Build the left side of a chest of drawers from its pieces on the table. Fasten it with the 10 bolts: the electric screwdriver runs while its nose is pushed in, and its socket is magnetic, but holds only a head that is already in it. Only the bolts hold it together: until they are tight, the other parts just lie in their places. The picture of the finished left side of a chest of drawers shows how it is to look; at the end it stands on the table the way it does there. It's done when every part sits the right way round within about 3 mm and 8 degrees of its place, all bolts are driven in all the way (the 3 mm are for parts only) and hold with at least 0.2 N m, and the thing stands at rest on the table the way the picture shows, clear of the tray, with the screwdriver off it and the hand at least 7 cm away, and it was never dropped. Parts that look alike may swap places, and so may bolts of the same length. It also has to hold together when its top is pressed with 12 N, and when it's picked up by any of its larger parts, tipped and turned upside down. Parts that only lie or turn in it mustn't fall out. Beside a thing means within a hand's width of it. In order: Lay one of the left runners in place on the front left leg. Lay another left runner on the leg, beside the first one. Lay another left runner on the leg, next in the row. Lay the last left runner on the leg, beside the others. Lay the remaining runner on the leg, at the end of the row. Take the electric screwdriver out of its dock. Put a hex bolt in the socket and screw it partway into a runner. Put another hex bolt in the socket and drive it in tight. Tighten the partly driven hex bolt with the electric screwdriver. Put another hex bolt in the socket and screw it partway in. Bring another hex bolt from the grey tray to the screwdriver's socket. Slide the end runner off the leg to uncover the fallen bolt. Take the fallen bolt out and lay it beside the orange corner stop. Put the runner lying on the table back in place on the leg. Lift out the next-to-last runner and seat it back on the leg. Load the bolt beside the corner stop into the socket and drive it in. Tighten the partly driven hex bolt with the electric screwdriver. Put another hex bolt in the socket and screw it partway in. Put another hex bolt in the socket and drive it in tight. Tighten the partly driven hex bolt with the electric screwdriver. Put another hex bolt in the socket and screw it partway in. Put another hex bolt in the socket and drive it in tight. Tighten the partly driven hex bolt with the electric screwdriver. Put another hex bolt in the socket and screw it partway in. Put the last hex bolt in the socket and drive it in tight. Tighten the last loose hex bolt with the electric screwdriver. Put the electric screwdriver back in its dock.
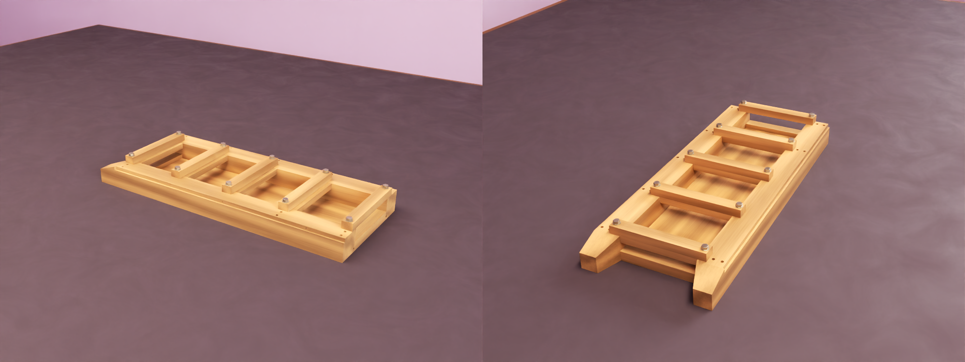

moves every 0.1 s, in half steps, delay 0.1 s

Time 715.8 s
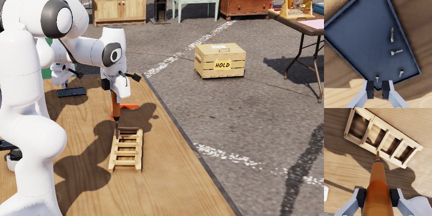C525 R456674635501600501550500413035e412568538 L372725782501600500477500403012e368576732

hold
hold
hold
hold
hold
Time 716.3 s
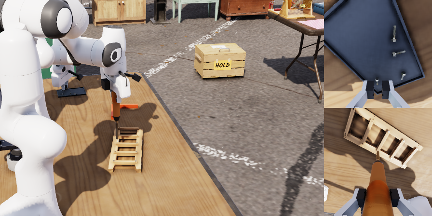C525 R456674635501600501550500413035e412568538 L372726782500600500477500403012e368577733

hold
hold
hold
hold
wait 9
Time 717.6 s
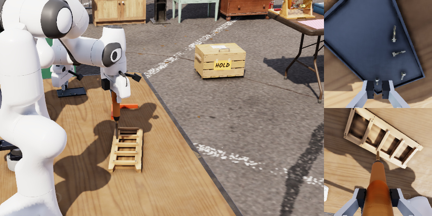C525 R456674635501600501550500413035e412568538 L372726782500600500477500403012e368577733

hold
R498500500
R496502499
R494504499
hold
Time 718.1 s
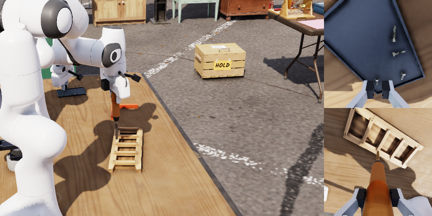C525 R456674635501600501550500413035e412568538 L372726782500600500477500403012e368577733

R498500500
R500502500
R500504500
R500504500
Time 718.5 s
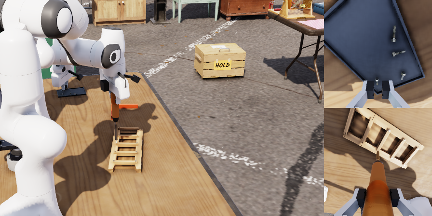C525 R455675634501600501550500413035e412568538 L372726782500600500477500403012e368577733

R500502500
hold
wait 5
R500500500
R500502500
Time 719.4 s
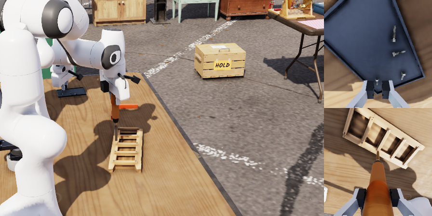C525 R456676634501600501550500413035e412568539 L372726782500600500477500403012e368577733

R500504500
R500506500
R500508500
R500508500
